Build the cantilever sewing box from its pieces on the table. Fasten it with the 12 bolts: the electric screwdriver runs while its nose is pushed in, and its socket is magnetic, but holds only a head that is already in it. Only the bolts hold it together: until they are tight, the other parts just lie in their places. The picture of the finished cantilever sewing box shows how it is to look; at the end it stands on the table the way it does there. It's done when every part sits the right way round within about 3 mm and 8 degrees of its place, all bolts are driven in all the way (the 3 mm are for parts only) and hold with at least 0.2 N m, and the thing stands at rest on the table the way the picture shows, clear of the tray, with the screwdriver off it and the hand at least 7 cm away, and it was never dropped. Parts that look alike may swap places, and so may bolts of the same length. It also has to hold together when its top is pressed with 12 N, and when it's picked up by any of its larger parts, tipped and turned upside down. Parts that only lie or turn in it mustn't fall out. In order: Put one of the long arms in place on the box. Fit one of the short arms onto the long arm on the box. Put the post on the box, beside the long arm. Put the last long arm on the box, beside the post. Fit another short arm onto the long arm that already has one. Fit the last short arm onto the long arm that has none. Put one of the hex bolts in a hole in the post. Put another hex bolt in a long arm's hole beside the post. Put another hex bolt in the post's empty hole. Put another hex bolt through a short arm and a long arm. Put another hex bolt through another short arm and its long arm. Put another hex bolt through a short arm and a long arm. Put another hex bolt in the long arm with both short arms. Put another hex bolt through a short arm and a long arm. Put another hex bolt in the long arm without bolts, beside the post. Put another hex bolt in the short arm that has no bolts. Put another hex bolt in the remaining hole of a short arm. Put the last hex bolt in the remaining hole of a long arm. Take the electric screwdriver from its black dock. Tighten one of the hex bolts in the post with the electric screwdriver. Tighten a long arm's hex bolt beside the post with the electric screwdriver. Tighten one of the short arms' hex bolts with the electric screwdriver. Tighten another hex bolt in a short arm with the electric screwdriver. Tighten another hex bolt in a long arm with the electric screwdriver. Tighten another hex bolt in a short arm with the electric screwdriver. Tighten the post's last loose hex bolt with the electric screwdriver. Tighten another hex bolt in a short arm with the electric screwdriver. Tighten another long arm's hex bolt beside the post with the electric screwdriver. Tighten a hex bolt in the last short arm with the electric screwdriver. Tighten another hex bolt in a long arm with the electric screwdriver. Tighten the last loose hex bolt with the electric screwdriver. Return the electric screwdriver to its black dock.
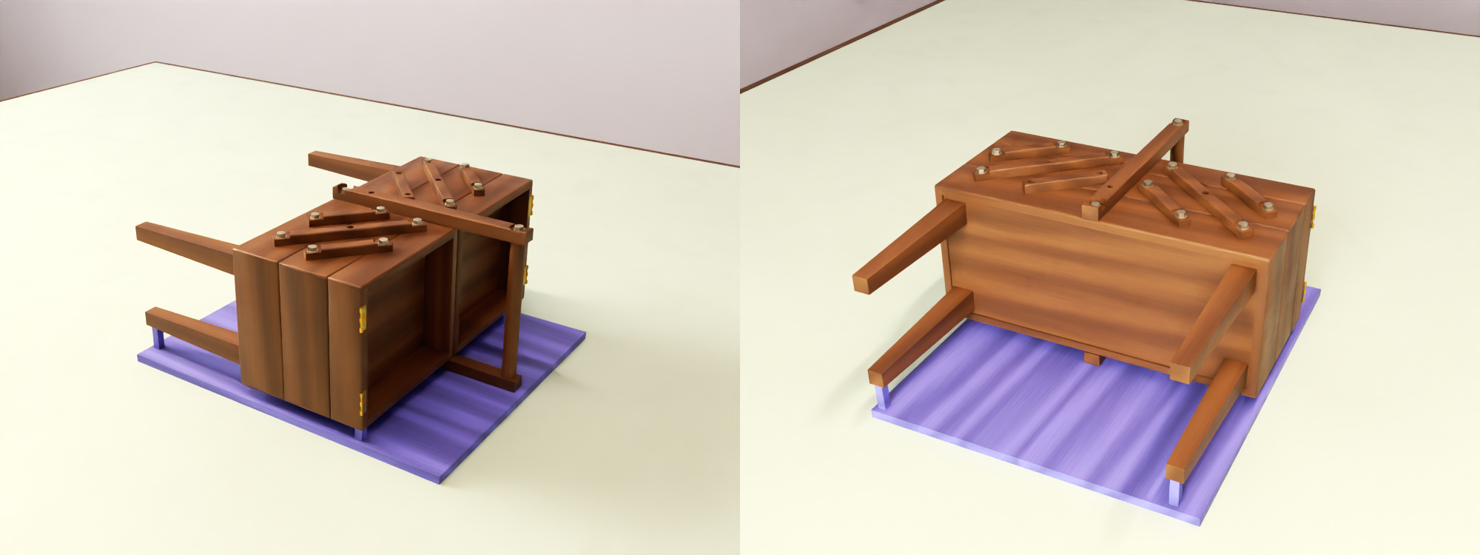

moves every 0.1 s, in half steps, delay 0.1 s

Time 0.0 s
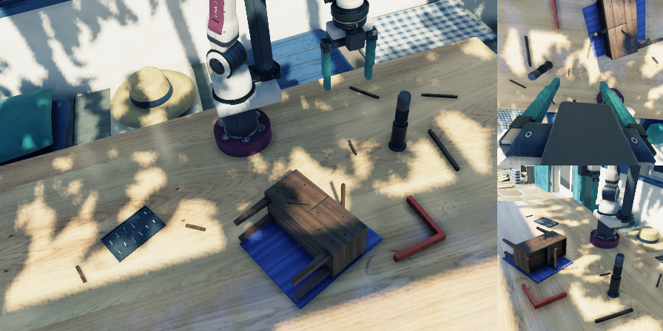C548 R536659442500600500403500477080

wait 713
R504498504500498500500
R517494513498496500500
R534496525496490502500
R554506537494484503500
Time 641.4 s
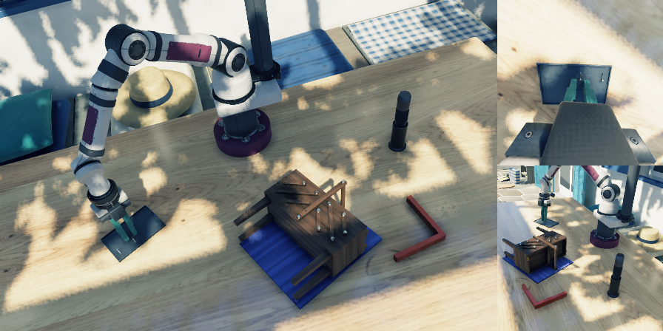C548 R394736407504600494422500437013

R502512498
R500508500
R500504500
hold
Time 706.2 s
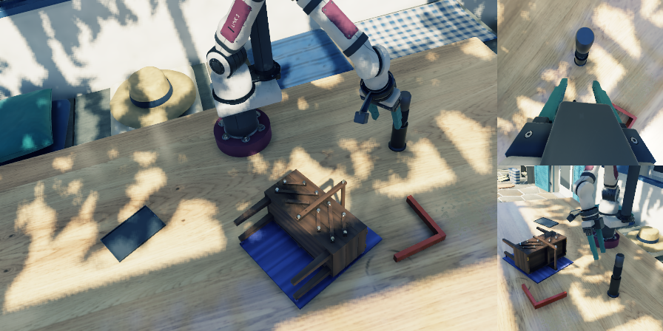C548 R564702457531589533574500432050

R560534567515500487500
R543532550
R527526532
R518518518502502498500
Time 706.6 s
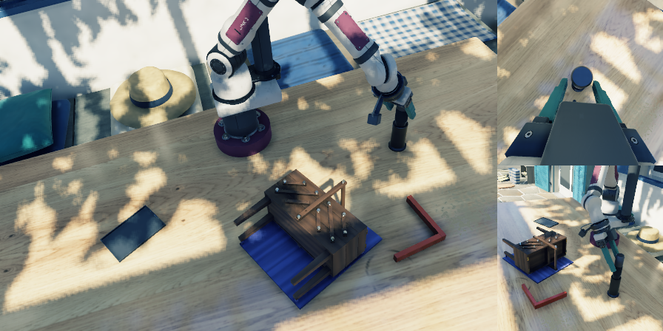C548 R574708467535585539574500433050

R511512511
R505504506
hold
hold
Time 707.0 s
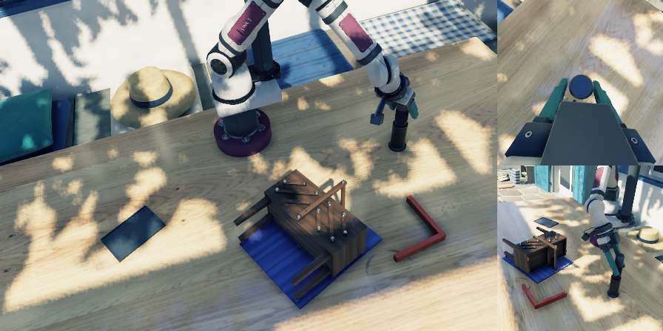C548 R575710469536585539573500432050

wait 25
R500500500500500500460
R500500500500500500460
R500500500500500500460
R500500500500500500468
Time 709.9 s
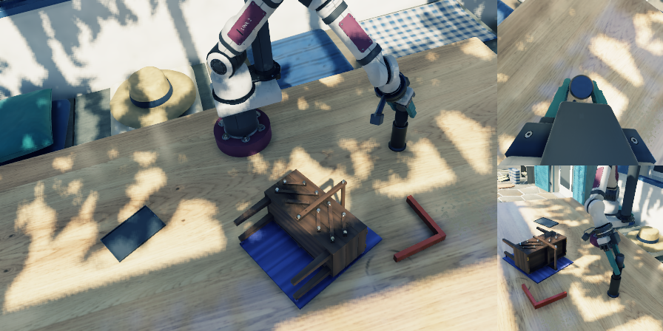C548 R575710469536585539573500432032

hold
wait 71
R502484500
R502464500
R500434500
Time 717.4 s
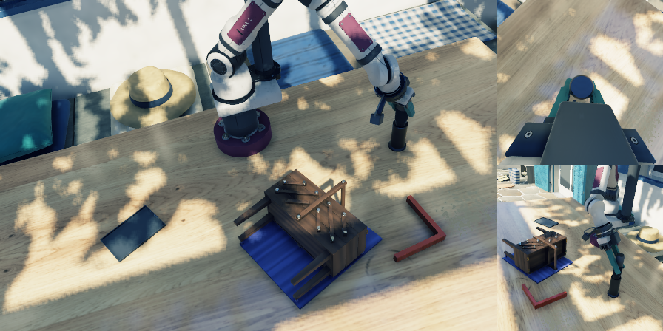C548 R575709469536585539573500432032

R498414500
R498402500
R498400496
R480416474502504500500
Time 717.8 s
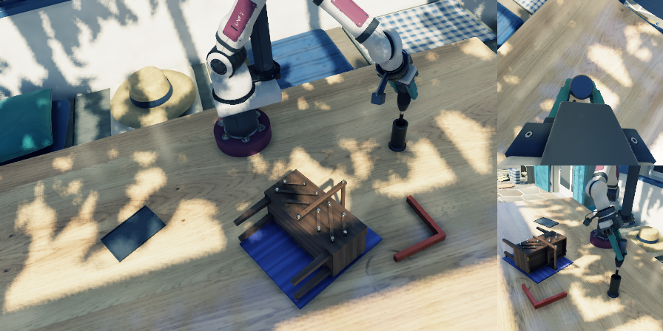C548 R575692469536585539573500432031

R457438448502510500500
R443460429500512500500
R441474419500514500500
R438480415500514502500
